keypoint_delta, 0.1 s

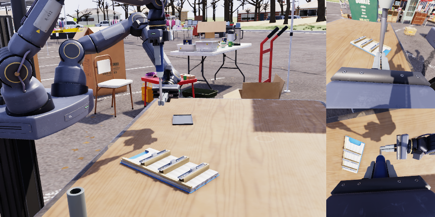R -19 150 1221, 2 100 -1, 28 0 96, 30. L -19 316 1231, -22 25 -94, -97 0 22, 2. Base. Camera 1231, -1 27 96, 100 4 0

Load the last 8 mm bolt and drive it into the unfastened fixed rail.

R500501502513499527485500470 L500499500496500501505500499 B500500500
